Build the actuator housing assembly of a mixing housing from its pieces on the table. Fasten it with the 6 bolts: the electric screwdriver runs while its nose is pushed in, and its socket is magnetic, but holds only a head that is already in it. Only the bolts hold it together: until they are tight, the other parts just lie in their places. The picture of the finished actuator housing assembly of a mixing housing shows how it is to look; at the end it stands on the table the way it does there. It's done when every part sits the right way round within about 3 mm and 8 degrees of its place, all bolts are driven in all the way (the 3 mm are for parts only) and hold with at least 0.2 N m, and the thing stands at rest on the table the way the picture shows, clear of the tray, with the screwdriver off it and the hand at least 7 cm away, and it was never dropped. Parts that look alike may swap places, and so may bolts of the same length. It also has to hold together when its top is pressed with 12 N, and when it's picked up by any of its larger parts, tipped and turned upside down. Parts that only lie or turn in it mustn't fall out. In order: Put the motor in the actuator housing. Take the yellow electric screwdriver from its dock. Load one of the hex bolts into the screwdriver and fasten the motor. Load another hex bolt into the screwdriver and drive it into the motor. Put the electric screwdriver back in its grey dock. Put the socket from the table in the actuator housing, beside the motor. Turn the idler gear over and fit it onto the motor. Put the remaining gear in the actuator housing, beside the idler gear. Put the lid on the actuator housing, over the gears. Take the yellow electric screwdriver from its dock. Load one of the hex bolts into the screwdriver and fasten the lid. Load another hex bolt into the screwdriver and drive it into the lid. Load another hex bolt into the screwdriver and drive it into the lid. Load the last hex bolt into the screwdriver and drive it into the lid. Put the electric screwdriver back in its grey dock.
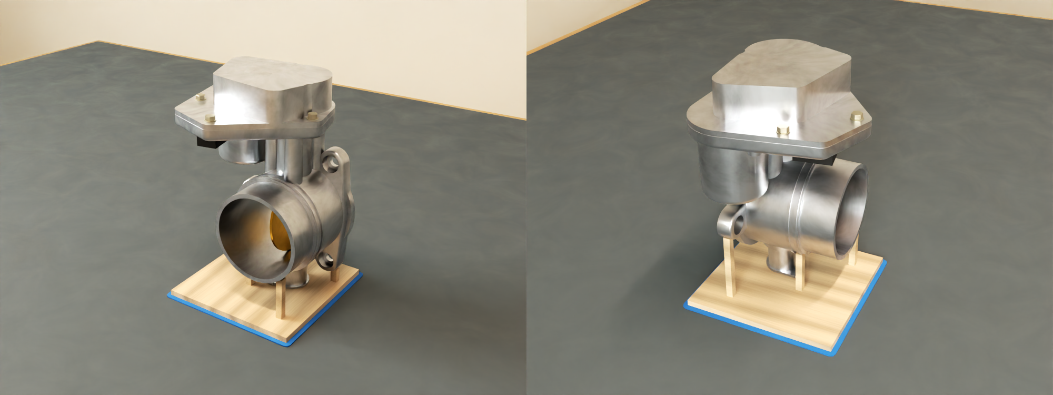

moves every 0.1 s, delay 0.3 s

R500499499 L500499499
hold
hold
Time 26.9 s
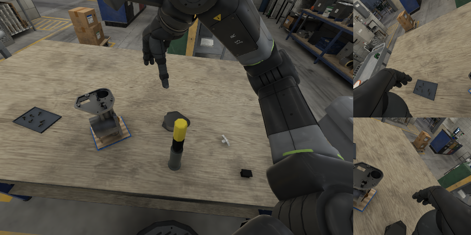C548 R488545337500600500454500589096t515488623i521606624m504606625r487607622l472604602e563540332 L392543318500600500546500411096t515512623i521394624m504394625r487393622l472396602e385554249 E472540

R501499499
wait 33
L501499499
hold
R500500499 L501500499
Re503498498 Le501498496
L500500499
Re507493494 Le502494491
Re508493494 Le502495491
R500499500e510489492 Le503491489
Re509491493 Le503493489
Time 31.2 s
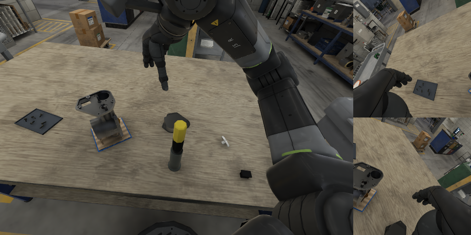C548 R487547338500600501453500588096t515488623i521606624m504606625r487607622l472604602e563541333 L391546319500600500546500411096t515512623i521394624m504394625r487393622l472396602e384556249 E472540

Re509490492 Le503491488
Re509489492 Le503490487
Re509488492 Le503489487
Re509487492 Le503489488
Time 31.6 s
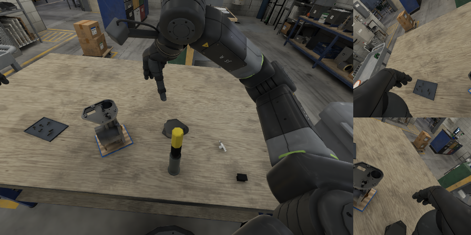C546 R485555342500600500453500588096t515488623i521606624m504606625r487607622l472604602e564546335 L389554323500600500546500411096t515512623i521394624m504394625r487393622l472396602e383561249 E472540

Re509487492 Le504489488
Re508487492 Le504488488
R501499499e508487492 Le504488489
Re507487493 Le503489490
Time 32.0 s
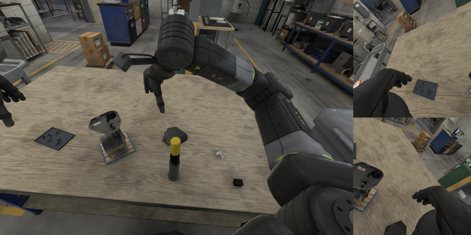C544 R482566346500600500453500588096t515488623i521606624m504606625r487607622l472604602e565551336 L387564327500600500547500411096t515512623i521394624m504394625r487393622l472396602e382567249 E472540

Re506487494 Le503489491
Re505488495 Le503490491
R500498499 L500498499e503490493
hold
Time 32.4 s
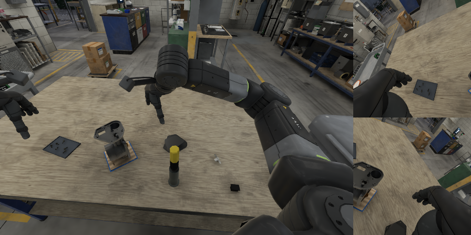C542 R481576350500600500453500588096t515488623i521606624m504606625r487607622l472604602e566556337 L385575331500600500547500411096t515512623i521394624m504394625r487393622l472396602e381573248 E472540

Re503493497 L501498499e502493495
L501498499
R501496499
R501499498
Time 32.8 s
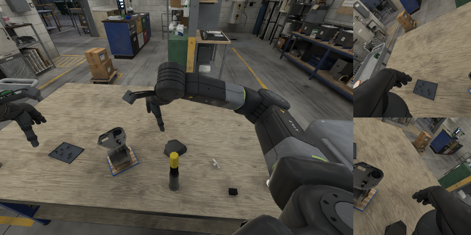C541 R479584352500600500453500588096t515488623i521606624m504606625r487607622l472604602e566560337 L384583333500600500547500412096t515512623i521394624m504394625r487393622l472396602e381577247 E472540

hold
hold
R500498499
hold
